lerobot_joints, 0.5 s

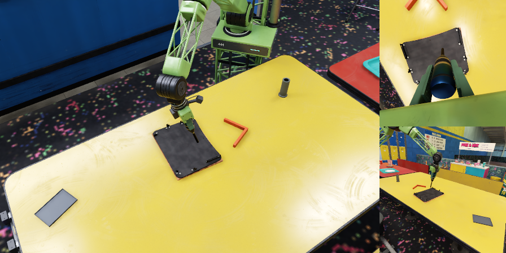R joints 3 47 82 12 62 -145, 944 4 960, -17 20 -97, 70 72 2, 36. Torso joints 630. Base. Camera 1821 346 1971, -63 -25 -73, -33 94 -3
{"j1.pos": 2.6, "j2.pos": 47.1, "j3.pos": 81.6, "j4.pos": 12.3, "j5.pos": 62.3, "j6.pos": -145.4, "grip.pos": 35, "t1.pos": 630.0, "forward.pos": 0.0, "left.pos": 0.0, "turn_left.pos": 0.0}

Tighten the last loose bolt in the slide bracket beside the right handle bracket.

{"j1.pos": 5.1, "j2.pos": 38.3, "j3.pos": 99.6, "j4.pos": 5.9, "j5.pos": 45.8, "j6.pos": -145.4, "grip.pos": 25, "t1.pos": 630.1, "forward.pos": -0.2, "left.pos": 0.1, "turn_left.pos": 0.0}
